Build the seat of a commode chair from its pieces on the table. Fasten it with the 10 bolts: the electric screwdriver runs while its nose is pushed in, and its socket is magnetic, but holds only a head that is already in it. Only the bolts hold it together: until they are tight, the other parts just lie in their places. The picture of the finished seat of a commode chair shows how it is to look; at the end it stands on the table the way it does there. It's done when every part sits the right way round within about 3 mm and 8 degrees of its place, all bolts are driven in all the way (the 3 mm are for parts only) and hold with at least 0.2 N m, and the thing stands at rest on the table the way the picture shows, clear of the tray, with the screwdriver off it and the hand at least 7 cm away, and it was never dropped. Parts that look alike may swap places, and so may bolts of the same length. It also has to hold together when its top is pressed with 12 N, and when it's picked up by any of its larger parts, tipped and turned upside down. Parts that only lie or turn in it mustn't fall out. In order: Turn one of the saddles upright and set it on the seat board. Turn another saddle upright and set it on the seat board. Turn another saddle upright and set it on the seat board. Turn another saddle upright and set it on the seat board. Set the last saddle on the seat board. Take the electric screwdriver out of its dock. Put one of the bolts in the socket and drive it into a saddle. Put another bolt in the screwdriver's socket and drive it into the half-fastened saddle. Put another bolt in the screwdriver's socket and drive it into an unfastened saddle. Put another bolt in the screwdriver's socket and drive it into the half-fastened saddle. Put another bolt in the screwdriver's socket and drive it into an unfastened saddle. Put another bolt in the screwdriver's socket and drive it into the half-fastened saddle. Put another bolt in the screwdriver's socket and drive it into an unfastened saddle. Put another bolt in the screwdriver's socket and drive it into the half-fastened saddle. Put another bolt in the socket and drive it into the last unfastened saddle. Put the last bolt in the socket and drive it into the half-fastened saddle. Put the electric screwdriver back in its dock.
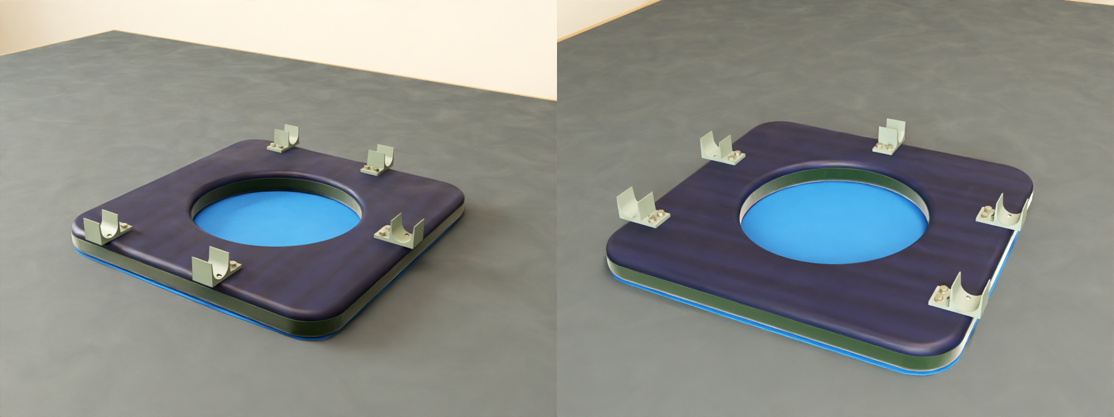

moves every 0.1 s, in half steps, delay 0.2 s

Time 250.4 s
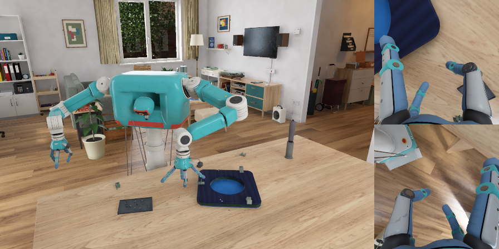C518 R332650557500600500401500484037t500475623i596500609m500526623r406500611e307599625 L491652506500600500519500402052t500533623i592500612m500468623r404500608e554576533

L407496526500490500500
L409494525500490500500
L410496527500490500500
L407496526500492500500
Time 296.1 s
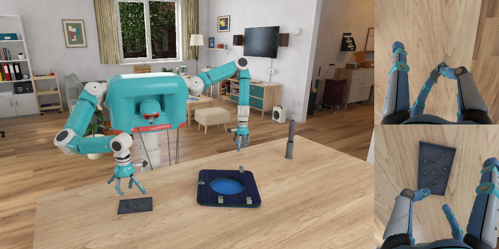C518 R432651487500600500454500411037t500475623i596500609m500526623r406500611e366606515 L578654607500600500406500533018t500517623i580500620m500486623r425500622e580539648

L430496435498416501500
L431496437498418501500m500511495e524544445
L430496435500416500500
L431496434500416500500
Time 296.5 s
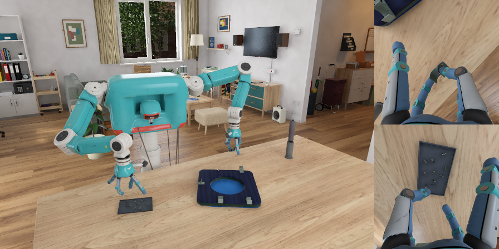C518 R432651487500600500454500411037t500475623i596500609m500526623r406500611e366606515 L563653593500600500404500473018t500516623i580500620m500485624r425500622e584547641

L432498436500416500500
L432498436500418500500e507556418
L430502435500418500500
L435506439500422500500
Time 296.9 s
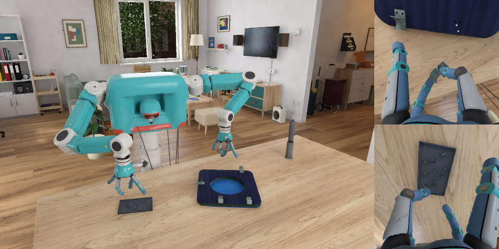C518 R432651487500600500454500411037t500475623i596500609m500526623r406500611e366606515 L548652578500600501438501422018t500517623i580500620m500486624r425500622e588559626

L445512449498436501500
L460518463499454498500
L480522483499476498500
L495524496498492501500e496516488
